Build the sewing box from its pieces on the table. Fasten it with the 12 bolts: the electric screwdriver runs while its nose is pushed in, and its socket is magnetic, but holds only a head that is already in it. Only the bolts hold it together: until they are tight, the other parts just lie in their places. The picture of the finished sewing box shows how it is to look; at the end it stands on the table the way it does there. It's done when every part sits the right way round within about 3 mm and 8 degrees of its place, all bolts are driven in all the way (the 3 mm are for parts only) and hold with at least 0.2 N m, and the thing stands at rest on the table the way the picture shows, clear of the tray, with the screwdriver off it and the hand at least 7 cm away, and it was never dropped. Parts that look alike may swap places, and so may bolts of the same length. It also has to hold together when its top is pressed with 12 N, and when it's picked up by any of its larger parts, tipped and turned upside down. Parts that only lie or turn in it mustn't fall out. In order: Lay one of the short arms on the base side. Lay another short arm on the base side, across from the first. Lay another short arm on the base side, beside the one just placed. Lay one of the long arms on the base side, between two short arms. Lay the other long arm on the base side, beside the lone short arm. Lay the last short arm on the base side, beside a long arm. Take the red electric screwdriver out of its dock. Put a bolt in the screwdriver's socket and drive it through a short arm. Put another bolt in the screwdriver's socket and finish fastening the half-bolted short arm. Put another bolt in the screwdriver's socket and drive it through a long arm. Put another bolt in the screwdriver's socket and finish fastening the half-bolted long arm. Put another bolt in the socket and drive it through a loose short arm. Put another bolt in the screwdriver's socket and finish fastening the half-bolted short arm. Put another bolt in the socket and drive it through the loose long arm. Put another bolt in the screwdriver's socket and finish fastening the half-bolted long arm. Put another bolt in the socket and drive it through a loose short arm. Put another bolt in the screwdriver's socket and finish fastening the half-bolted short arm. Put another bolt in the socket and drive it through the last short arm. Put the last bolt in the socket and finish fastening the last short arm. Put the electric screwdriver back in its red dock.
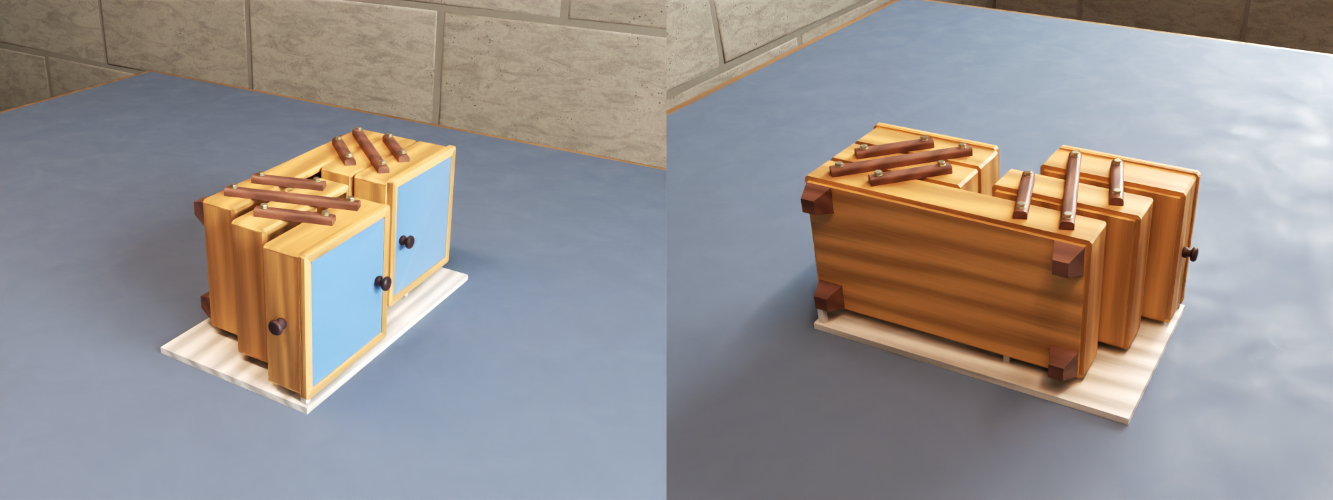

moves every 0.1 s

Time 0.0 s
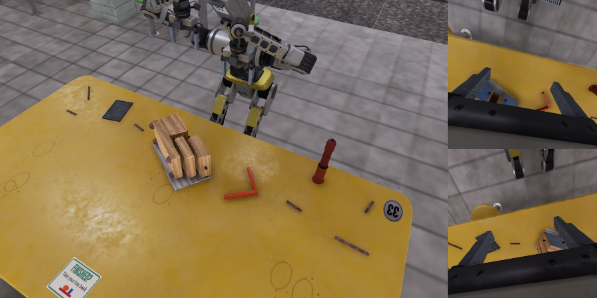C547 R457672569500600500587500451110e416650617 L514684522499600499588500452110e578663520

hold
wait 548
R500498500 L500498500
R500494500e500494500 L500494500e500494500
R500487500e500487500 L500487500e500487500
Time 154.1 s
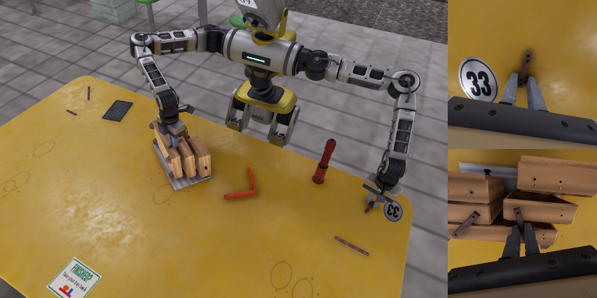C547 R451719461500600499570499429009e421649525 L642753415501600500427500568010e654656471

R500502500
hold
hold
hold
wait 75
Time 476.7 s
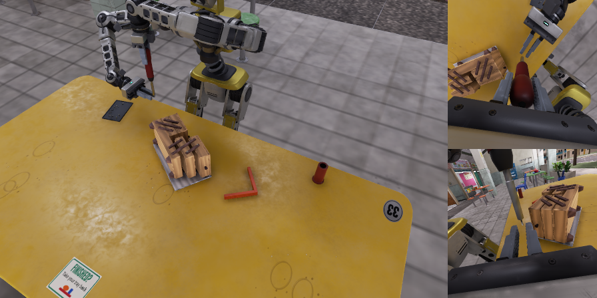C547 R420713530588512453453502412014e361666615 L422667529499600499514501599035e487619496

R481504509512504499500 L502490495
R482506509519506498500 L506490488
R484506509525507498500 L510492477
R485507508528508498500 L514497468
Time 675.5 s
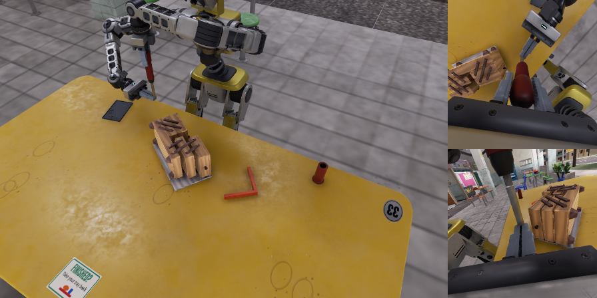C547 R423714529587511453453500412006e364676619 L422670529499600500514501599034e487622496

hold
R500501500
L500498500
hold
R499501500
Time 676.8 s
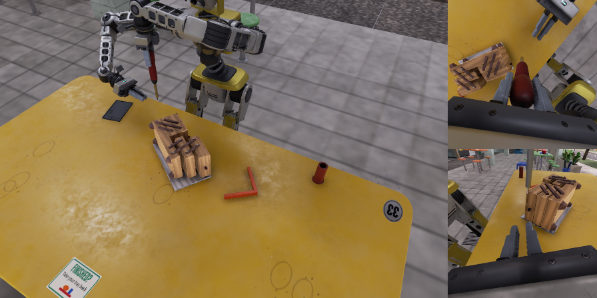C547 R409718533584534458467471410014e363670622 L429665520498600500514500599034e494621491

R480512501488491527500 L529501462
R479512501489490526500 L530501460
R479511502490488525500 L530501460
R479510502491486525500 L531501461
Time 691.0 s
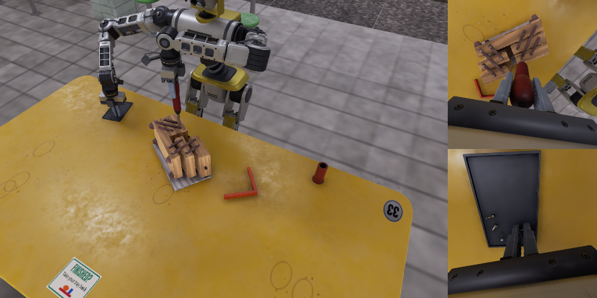C547 R369752544500600500600500493006e362674612 L454676486499600499514501599034e526632476

L500505499500500501500
R500501500500500500505
R500500500 L500506500
hold
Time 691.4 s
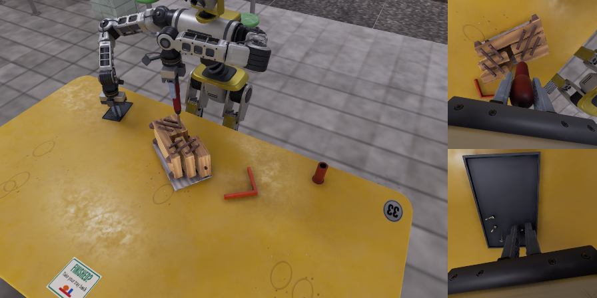C547 R369752544500600500600500493011e362674612 L455676485499600499514501599034e526632476

hold
hold
L500506499
hold
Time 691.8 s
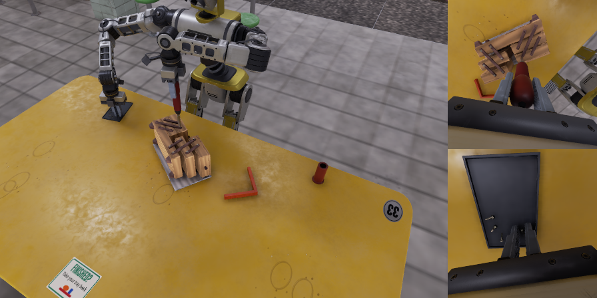C547 R369752544500600500600500493011e362674612 L455676485499600499514501599034e526632476

R499500498
R499500496 L499507500
R500501494
R500501493
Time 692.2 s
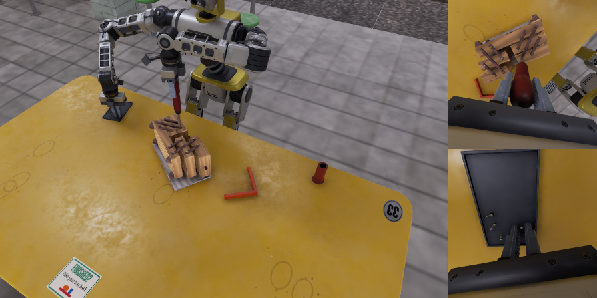C547 R369752543500600500600500493011e362675611 L454676486499600499514502599034e526632476

R500501493 L499507500
R499501493
R499502495
hold
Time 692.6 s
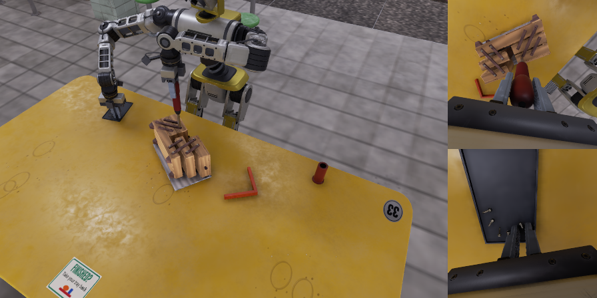C547 R369752541500600500600500493011e362676609 L454676486498600498514502599034e526632476

hold
R500503498500500500489
hold
L499508499
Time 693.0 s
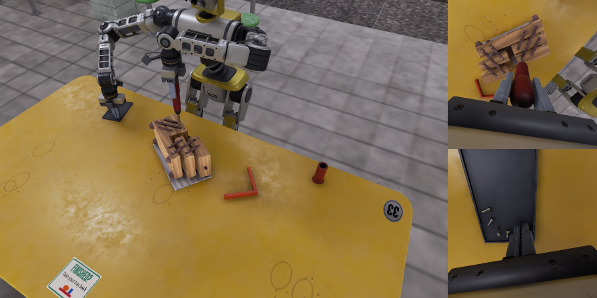C547 R369752541500600500600500493001e362676609 L454676486498600499514502599034e526632476

hold
hold
L498508499
hold
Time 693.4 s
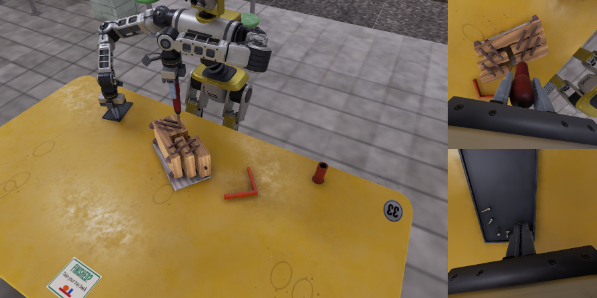C547 R369752541500600500600500493001e362676609 L454675485498600501513500599034e526632476

hold
hold
L499510499
hold
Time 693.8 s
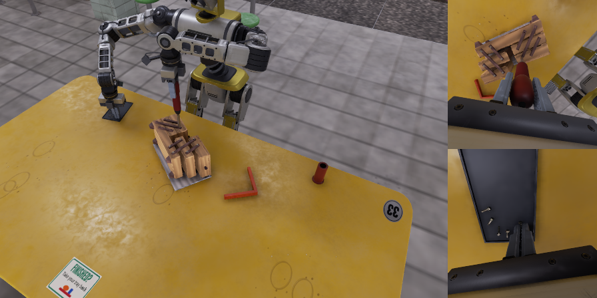C547 R369752541500600500600500493001e362676609 L454675486498600499514501599034e526632476

hold
hold
L499510499
hold
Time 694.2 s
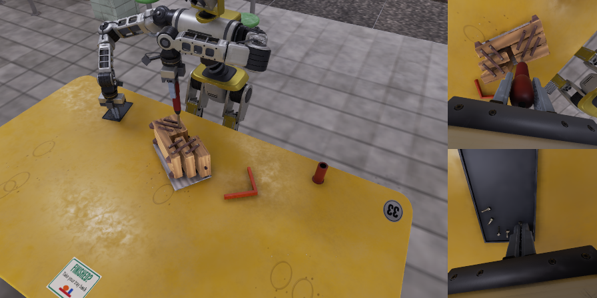C547 R369752541500600500600500493001e362676609 L454676486498600499514501599034e526632476

hold
hold
hold
hold
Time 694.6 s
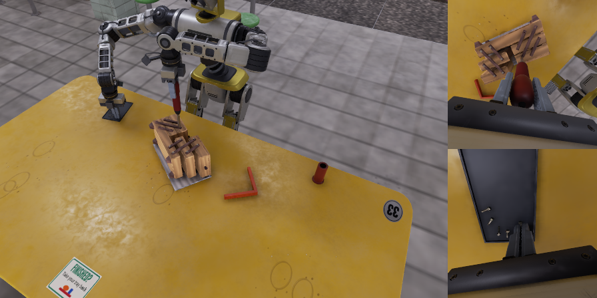C547 R369752541500600500600500493001e362676609 L454676486498600499514501599034e526632476

L500509499
hold
hold
hold
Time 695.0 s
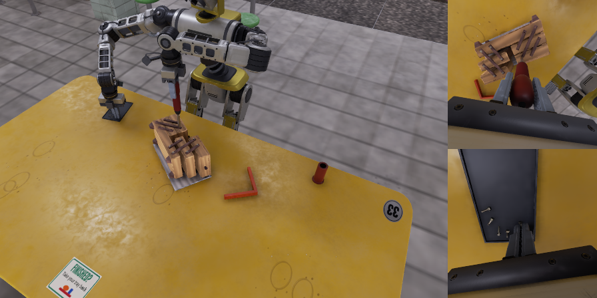C547 R369752541500600500600500493002e362676609 L454676486498600499514501599034e526632476

hold
hold
hold
hold
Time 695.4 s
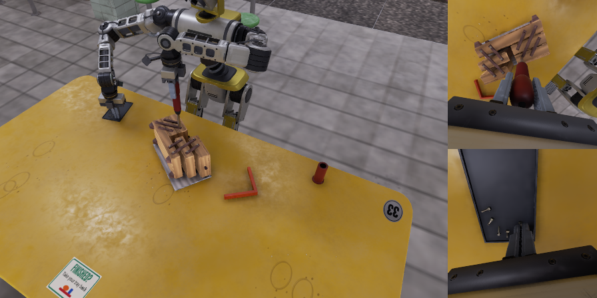C547 R369752541500600500600500493002e362676609 L454676486498600499514501599034e526632476

hold
hold
hold
hold
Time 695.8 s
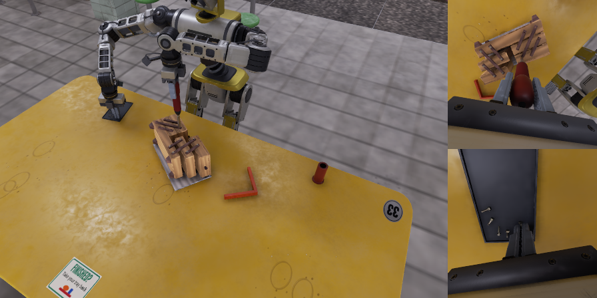C547 R369752541500600500600500493002e362676609 L454676486498600499514501599034e526633476

hold
hold
hold
hold
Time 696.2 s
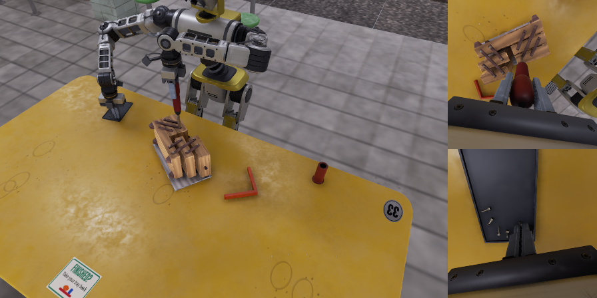C547 R369752541500600500600500493002e362676609 L454676486498600499514501599034e526633475

hold
hold
hold
hold
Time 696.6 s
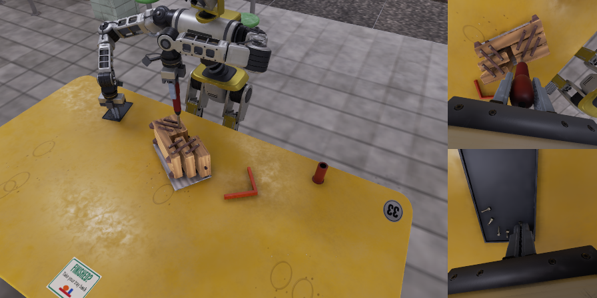C547 R369752541500600500600500493002e362676609 L454676486498600499514501599034e526633475

hold
hold
hold
hold
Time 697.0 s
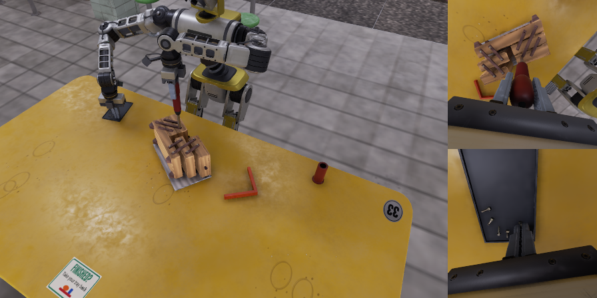C547 R369752541500600500600500493002e362676609 L454677485498600499514501599034e526633475

hold
hold
hold
hold
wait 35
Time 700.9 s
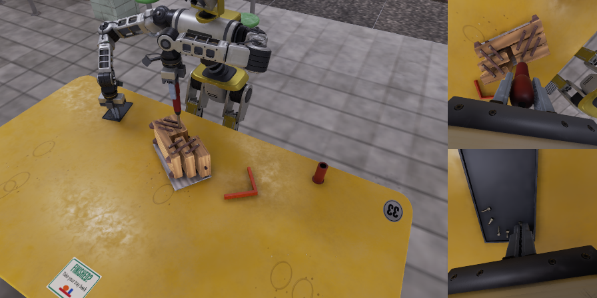C547 R369752541500600500600500493002e362676609 L454677485498600499514501599034e526633475

hold
hold
hold
hold
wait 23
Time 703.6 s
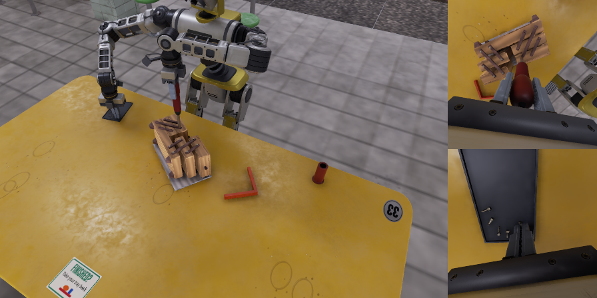C547 R369752541500600500600500493002e362676609 L454677485498600499514501599034e526633475

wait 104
R499502500
R500500500 L499505500
R500496500 L499503500
R501488500500501499500 L500500500
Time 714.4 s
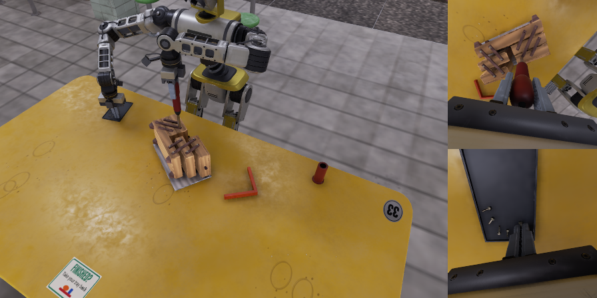C547 R369751541500600500600500493002e362676609 L454676485498600499514501599034e526633476

R503481499501502498500 L500498500
R509479499503505495500 L500499500
R515480497505508490500
R522482496507513485500 L499502500
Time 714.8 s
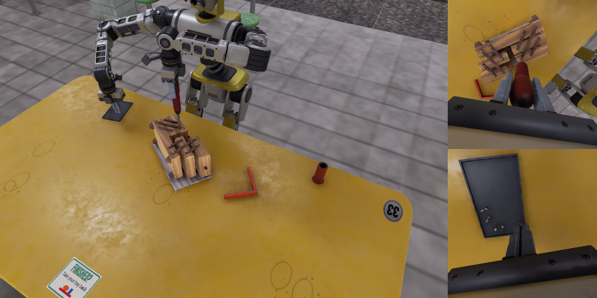C547 R374742540511599505598490484002e361674608 L454676485498600499514501599034e526632476

R527484495509516482500 L500505500
R530486495511517481500 L500507500
R531487494512518480500 L500508499
R531487494514518481500 L500507500
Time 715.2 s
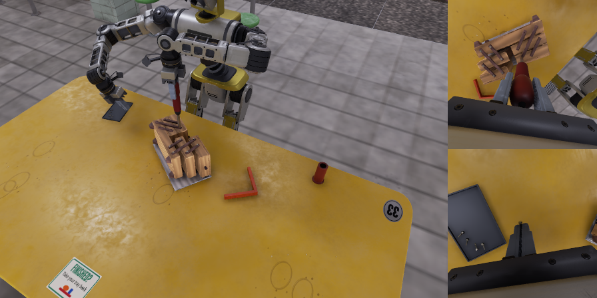C547 R387736538541590513584469456002e361677602 L454677485498600499513501599034e526633475

R529486494515516481500
R529484494516515482500 L500507500
R529483494517515482500
R529483494519514482500
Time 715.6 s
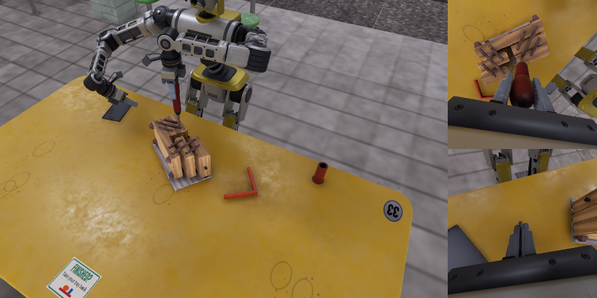C547 R399729535567571521562463430002e363681596 L454677486498600499514501599034e526633475

R529484493520512482500
R529484493521511483500
R528483493522510483500
R527483493522509483500
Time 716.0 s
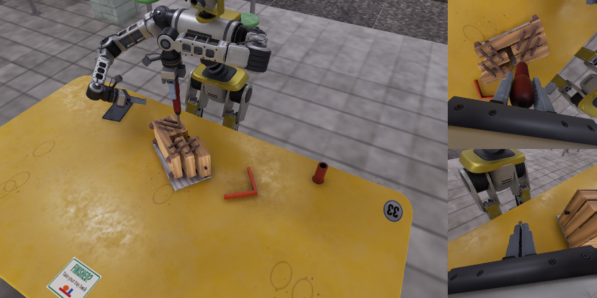C547 R412721532586544527541476412002e365686589 L454677486498600499514501599034e526633475

R526483493522507484500
R524484494522505485500e507508488
R521485494519504487500
R515489494514504491500
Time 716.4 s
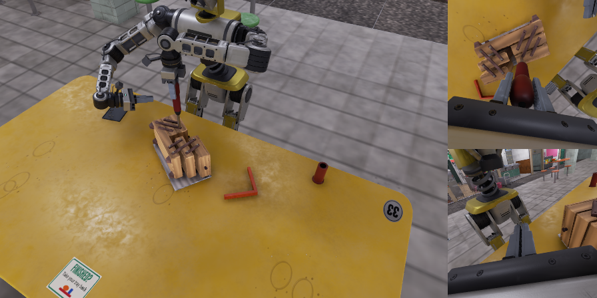C547 R421715530594517530531496405002e368690584 L454677486498600499514501599034e526633475

R510493497509502494500
R505497498504501497500
hold
hold
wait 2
